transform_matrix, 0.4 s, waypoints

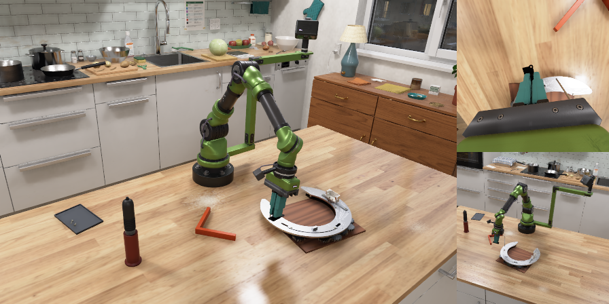R 450 -89 115, -1 -12 -99, -100 1 1, 7. Camera 1101 -796 747, -71 56 -42, 61 79 3
matrix: -0.009 -1.000 -0.008 0.450 -0.992 0.010 -0.123 -0.089 0.123 0.007 -0.992 0.115; gripper: 0.007

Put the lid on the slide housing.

matrix: -0.480 -0.875 -0.063 0.447 -0.868 0.484 -0.111 -0.001 0.127 0.002 -0.992 0.119; gripper: 0.000
